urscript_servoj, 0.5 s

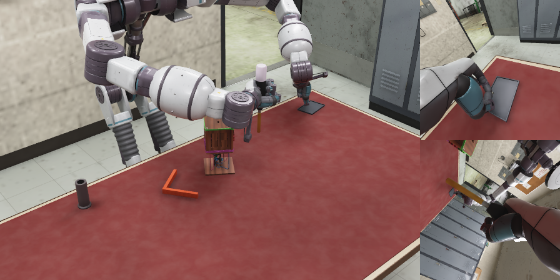R joints 112 29 -102 61 5 81 -9, 826 19 425, 25 97 -4, -97 25 -1, 0, tips 48 80 126, 30 49 82, 8 48 82. L joints 64 79 -75 109 -119 102 5, 426 597 27, 8 16 -98, 83 -56 -2, 0, tips 24 -50 133, 28 -65 135, 9 -56 79. Torso joints 490. Base. Camera 1909 -1136 1180, -67 53 -51, 63 78 -2
servoj([1.9518, 0.5111, -1.7748, 1.0589, 0.0914, 1.4179, -0.1558]) # right
rq_move(255) # right
set_thumb([0.048, 0.080, 0.126]) # right
set_index([0.030, 0.049, 0.082]) # right
set_middle([0.008, 0.048, 0.082]) # right
servoj([1.1106, 1.3701, -1.3014, 1.9096, -2.0714, 1.7850, 0.0804]) # left
rq_move(255) # left
set_thumb([0.024, -0.050, 0.133]) # left
set_index([0.028, -0.065, 0.135]) # left
set_middle([0.009, -0.056, 0.079]) # left
set_torso([0.490])
set_base([0.000, 0.000, 0.0000])

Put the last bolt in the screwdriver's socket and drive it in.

servoj([1.9563, 0.5118, -1.7785, 1.0612, 0.0883, 1.4160, -0.1492]) # right
set_thumb([0.044, 0.095, 0.114]) # right
set_index([0.031, 0.054, 0.068]) # right
set_middle([0.008, 0.056, 0.072]) # right
servoj([1.1189, 1.3713, -1.2924, 1.9231, -2.0620, 1.8052, 0.0845]) # left
set_thumb([0.026, -0.058, 0.129]) # left
set_index([0.029, -0.059, 0.132]) # left
set_base([0.000, 0.000, -0.0002])
